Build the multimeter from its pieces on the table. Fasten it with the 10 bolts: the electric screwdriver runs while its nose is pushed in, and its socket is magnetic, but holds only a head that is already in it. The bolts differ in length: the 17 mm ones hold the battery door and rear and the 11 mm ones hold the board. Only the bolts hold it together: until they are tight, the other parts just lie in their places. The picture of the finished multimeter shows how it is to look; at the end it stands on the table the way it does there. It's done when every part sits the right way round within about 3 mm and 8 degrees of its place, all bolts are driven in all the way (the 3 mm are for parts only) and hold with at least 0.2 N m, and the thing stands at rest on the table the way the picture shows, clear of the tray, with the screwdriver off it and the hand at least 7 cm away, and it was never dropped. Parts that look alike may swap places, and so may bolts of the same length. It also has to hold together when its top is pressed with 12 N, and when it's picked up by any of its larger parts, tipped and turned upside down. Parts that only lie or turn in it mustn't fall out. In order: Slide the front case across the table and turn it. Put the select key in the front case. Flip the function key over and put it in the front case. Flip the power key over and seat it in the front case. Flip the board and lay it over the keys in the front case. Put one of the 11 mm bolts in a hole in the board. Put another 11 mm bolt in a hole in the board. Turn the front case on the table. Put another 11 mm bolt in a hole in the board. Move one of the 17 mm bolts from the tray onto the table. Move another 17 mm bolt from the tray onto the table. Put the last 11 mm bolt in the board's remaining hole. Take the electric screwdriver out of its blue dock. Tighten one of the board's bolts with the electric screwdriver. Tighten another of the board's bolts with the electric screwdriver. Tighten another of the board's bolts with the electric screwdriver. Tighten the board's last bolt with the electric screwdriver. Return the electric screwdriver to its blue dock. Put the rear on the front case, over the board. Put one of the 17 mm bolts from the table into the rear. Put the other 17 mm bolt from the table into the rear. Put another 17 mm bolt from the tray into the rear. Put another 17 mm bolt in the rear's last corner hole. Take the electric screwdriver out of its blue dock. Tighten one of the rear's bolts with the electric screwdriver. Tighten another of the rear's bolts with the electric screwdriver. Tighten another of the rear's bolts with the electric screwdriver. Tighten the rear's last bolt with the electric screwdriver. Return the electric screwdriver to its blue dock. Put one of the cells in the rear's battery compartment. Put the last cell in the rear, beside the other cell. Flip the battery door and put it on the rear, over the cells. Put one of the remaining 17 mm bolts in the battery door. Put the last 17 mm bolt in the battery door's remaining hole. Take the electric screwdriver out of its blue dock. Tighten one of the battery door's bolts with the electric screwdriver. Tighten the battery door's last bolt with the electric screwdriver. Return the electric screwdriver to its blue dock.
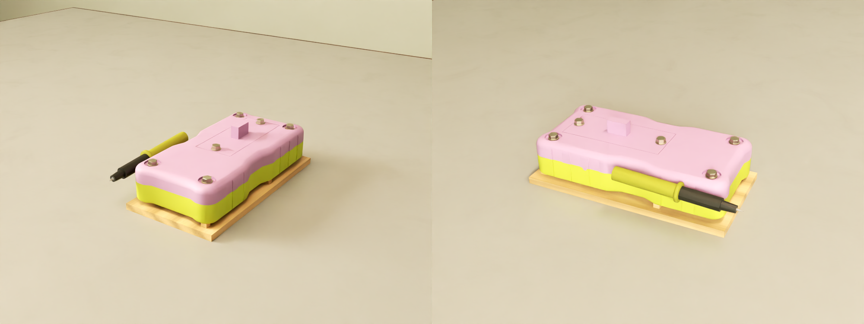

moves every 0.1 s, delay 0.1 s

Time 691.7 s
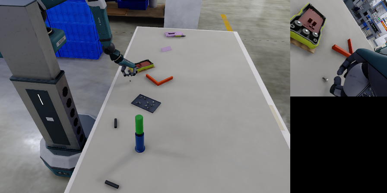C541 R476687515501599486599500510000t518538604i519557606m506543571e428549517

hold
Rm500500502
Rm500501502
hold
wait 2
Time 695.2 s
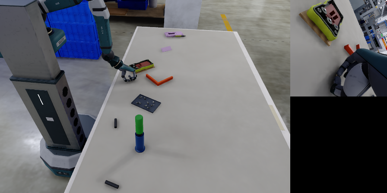C541 R476698516511596474596497528000t518537606i519556607m506544572e433560518

Rt500504498i500496498m500500497
Ri500497499m500500497
Rt500503500m500500497
Ri500497500m500500497
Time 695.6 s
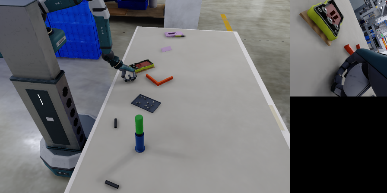C541 R476698516511596474596497528000t518539604i519553606m506544569e433560518

Rt500503499m500500497
Rt501504499i501496499m500500497
Rm500500497
hold
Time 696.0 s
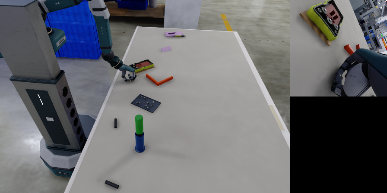C541 R476698516511596474596497528000t518540605i519553607m506544565e433560518

Rt500503499i500496499m500501498
Ri500496498
Rt500504498
R500498500i501496498
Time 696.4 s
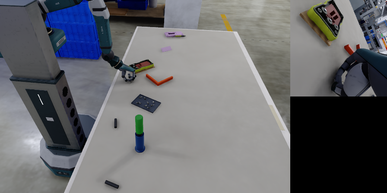C541 R476698516511596474596497528000t518540605i519551606m506545563e433560518

R500500500
hold
Rt500505498
hold
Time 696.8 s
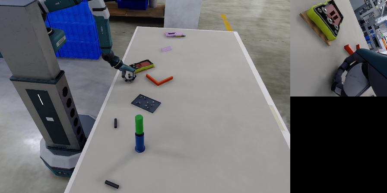C541 R476698516511596474596497528000t518541606i520550607m506545562e433560518

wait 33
R500495499501501500500t501509495i501492495m500500501
R500487499502503501500t502515491i502487491
R500484498505506501500t502512492i502489493m500499502
R500487497508510502500t501507496i501495497m500499505
R500490496509512502500t500496500i499506500m500498508
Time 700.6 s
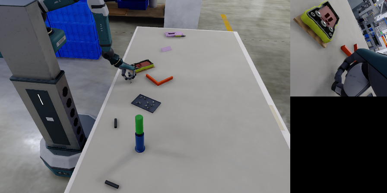C541 R476694515509597477597497524000t518541606i520550607m506545564e431556518

R500492495510513502500t500497501i499506501m500500506
R499492495510513502500t500492501i498510501m500500506
R499493496509513502500t500496501i499504501
R500493497508512502500t500495500i499505500
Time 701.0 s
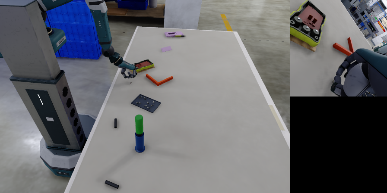C541 R475690514503599489600497505000t518538606i519557608m506543572e429552516

R500494497507510502500i499503500
R499496497504506501500
R500498498502503500500
hold
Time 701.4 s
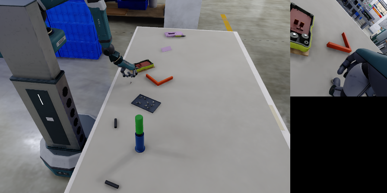C541 R475688514500600498600500491004t518533606i518562608m506543574e428549515

hold
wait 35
R500501500t500503500i500497500
R505504502t499505500i500495500
R511508504501501500500t500504500
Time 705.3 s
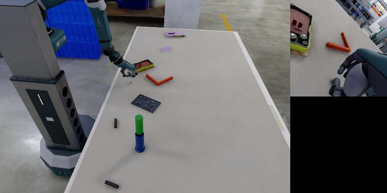C541 R475688513500600499600500490004t518533606i518561608m506543574e428549515

R510508503i501495500
Rt500501500i501495500
R501500500500500500500t500501500i501495500
Rt500502500i500496500
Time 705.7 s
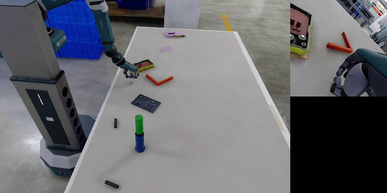C541 R478691514500600500599500490000t518537606i519556608m506543574e429552515

Rt500503500
R499505500t500504500
R499516500t500504500
R499520498500501500500t500503498i501495497m500500499
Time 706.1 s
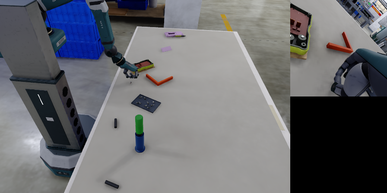C541 R479691514500600500599500490000t518539607i519552608m506543574e430553515

R498513495t501509494i502489493m500500497
R497504492500502500500t503515489i504484488m500500497
R496501491500502500500t503517488i504484488m500500497
R497500492500502500500t503518488m500500497
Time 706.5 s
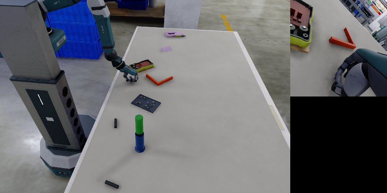C541 R478697513500600500599500488000t518541606i520550607m507543572e432558514

R498500492500502500500m500500497
R498497492t503516489i504486489
R497492493500502500500t502509493i502493494m500500501
R497484493t500496500i499506499m500500502
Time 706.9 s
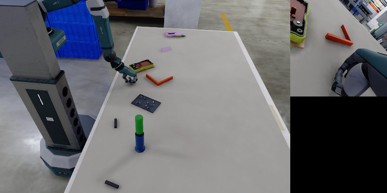C541 R477697509500600500599500486000t517541606i519550607m507543568e431557512

R498476491499500500500t500492500i498511500
R499477491498500500500m500500502
R500487494i499506501m500500502
R500497498m500500502
